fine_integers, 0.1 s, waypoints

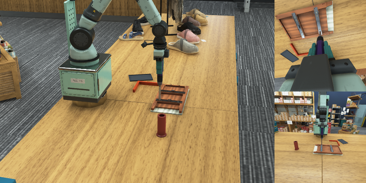R 395 22 202, 1 1 -100, -2 -100 -1, 27. Camera 688 -1697 901, -21 88 -43, 97 23 -1
39471,2234,20246,-31344,367,-232,2715

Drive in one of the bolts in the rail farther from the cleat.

39472,2234,19646,-31401,379,-39,49
